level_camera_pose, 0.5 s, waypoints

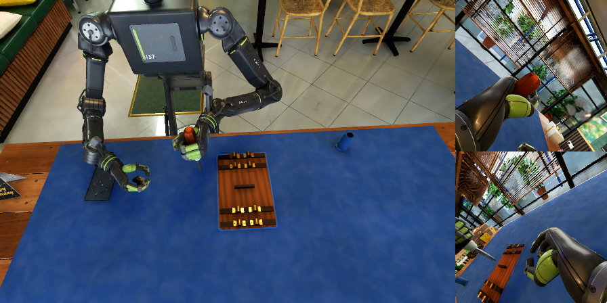R -279 699 338, 96 26 11, 12 1 -99, 2, tips 17 34 107, 18 59 108, 7 43 75, -10 40 66, -21 39 59. L -171 531 338, -87 -3 -49, -49 14 86, 0, tips 35 -63 103, 20 -37 69, 6 -36 69, -9 -32 65, -21 -30 63. Base. Camera 824, -2 85 53, 100 2 0
R430675335596526511512501401002t500500500i500500500m500500500r500500500l500500500 L457633335413497451451514586000t500500500i500500500m500500500r500500500l500500500 B500500500

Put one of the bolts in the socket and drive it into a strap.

R428674335590542511512500401002t500501500 L483647358423497436436511576000t499498499i501490488m500490489r498489487l500489484
